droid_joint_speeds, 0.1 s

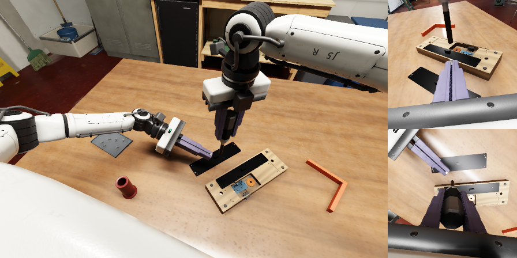R joints 97 1 -92 79 -83 89 38, 442 63 224, 0 0 -100, 64 -77 0, 30. L joints 45 52 -77 82 -29 51 -108, 445 105 78, 5 -94 -34, -100 -5 1, 2. Torso joints 382. Base. Head 23 50. Camera 141 30 586, 59 25 -77, 39 -92 0

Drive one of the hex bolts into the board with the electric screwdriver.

[0.01, -0.01, 0.01, 0.00, 0.01, 0.01, 0.01, 0.84, 0.03, -0.26, -0.11, -0.31, 0.30, 0.21, -0.27, 1.00, -0.006, 0.000, 0.000, 0.00, 0.00, 0.00]
